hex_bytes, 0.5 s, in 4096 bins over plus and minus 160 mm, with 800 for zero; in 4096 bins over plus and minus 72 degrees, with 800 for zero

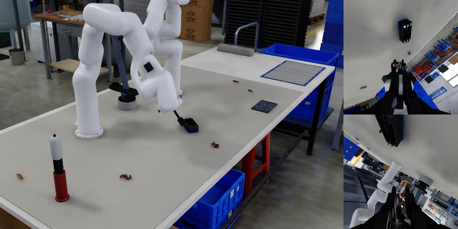R 6 640 1518, 4 42 91, -82 53 -21, 18. L -36 578 1570, 54 75 -38, 84 -51 20, 7. Camera 788, 1 41 91, 100 -2 0

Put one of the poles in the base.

8017FE801800800800FF08037FC877800800800E77
